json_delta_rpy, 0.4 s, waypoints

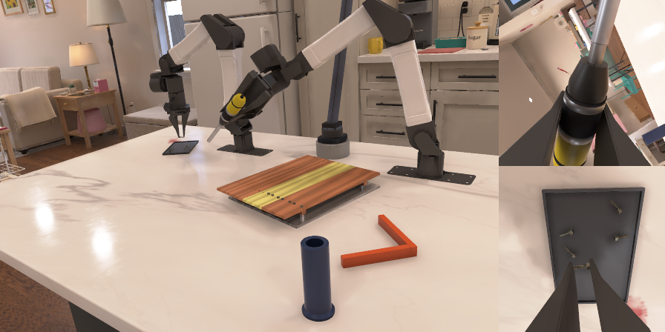R 132 -521 57, 0 0 -100, 67 -75 0, 15. L 324 -118 193, 98 -7 -17, -9 64 -76, 31. Camera 1110 585 411, -73 -60 -32, -61 79 -10

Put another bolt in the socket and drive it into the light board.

{"right": {"position": {"x": 3.1, "y": 15.1, "z": 0.7}, "rotation": {"roll": 0.0, "pitch": 0.1, "yaw": 25.7}, "grip": 0.19}, "left": {"grip": 0.35}}
